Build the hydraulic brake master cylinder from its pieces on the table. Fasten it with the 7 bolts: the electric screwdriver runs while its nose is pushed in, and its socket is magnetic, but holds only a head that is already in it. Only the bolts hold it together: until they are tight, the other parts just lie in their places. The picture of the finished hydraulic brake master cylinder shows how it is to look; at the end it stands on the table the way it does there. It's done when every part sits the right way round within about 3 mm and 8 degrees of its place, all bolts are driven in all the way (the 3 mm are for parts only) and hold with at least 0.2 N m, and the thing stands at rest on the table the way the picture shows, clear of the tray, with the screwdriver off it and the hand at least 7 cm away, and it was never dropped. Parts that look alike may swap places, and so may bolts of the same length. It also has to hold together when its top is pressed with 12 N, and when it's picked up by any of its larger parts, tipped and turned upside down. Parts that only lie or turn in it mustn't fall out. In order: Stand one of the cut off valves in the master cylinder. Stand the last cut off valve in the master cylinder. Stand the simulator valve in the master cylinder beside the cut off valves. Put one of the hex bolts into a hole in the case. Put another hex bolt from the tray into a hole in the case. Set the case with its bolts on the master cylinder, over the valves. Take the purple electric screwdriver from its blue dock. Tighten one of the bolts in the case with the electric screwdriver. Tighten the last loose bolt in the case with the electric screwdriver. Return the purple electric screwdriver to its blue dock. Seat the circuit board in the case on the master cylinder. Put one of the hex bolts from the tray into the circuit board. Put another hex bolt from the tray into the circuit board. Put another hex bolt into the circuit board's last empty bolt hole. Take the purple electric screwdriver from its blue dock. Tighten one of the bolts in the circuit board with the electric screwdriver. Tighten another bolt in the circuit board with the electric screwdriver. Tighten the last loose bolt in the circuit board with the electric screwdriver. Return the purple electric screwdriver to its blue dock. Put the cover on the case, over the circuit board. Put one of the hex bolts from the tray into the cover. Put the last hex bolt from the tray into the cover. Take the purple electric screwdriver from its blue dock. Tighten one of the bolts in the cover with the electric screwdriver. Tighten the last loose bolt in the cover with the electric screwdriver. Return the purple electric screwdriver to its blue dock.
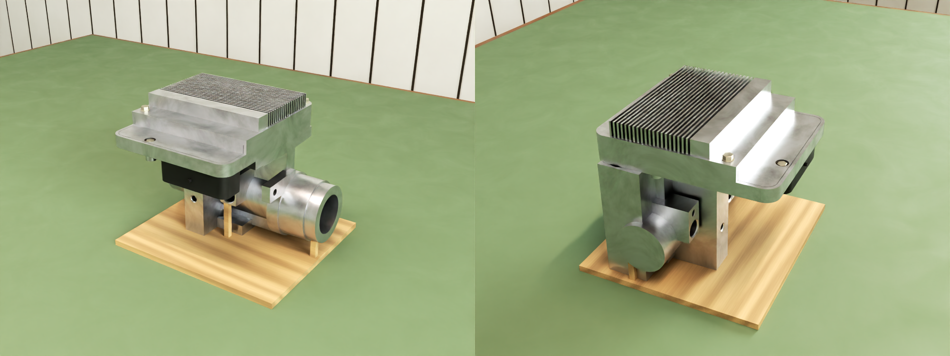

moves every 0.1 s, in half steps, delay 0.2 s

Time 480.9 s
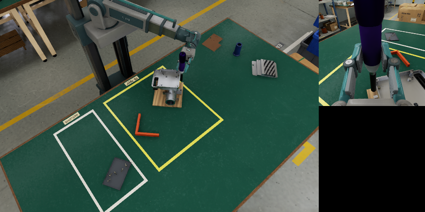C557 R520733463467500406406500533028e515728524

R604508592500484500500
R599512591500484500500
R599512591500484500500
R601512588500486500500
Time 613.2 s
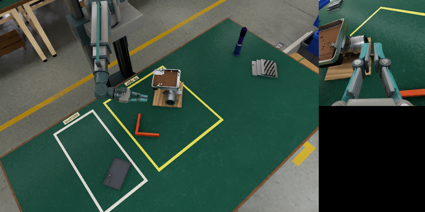C557 R467759431596528499491529405007e412736455

R526468611487468466500
R526472611487468466500
R526484613487468466500
R529494615485468464500
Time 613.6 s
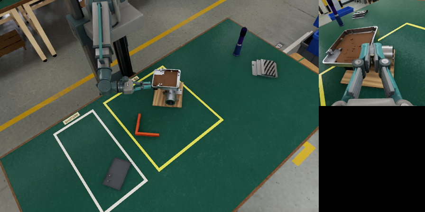C557 R472753448598511515512521403006e414739464

R525508609485470466500
R519520598486474470500
R512530573490480480500
R506536542
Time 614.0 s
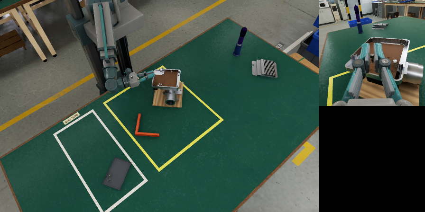C557 R477752469594492533534507406006e420745472

R501530518497494494500
R499520504500496498500
hold
hold
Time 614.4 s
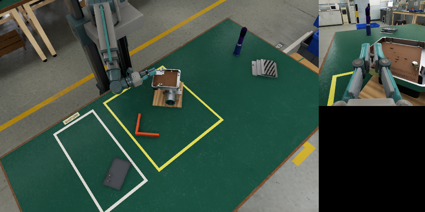C557 R478757476591486540540501408006e423753476

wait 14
R500502500
R500506500
R500508498
R500508498
